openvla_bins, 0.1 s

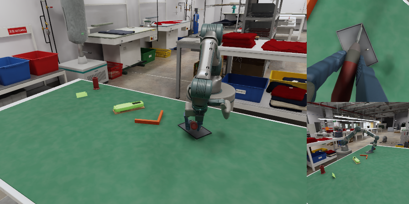R 207 119 1017, 8 69 72, 99 3 -13, 32. Base. Camera 588, -2 -90 -43

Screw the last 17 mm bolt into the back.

128 129 128 129 128 142 57 128 128 128
